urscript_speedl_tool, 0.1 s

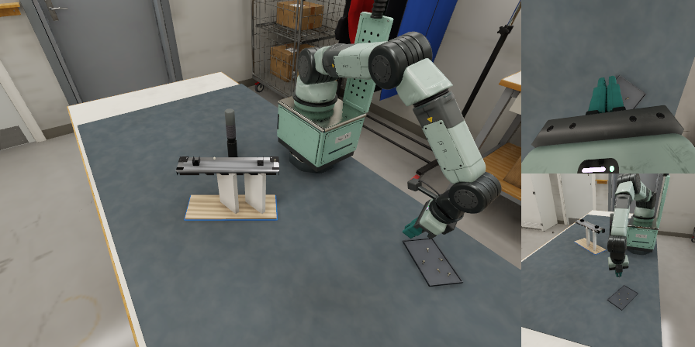R 417 628 498, -17 94 28, 62 -12 77, 6. Camera 1482, 0 65 76, 100 0 0

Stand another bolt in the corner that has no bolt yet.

speedl(in_tool([0.193, -0.083, -0.073, -0.60, 0.02, 0.86]), a=5)
rq_move(255)
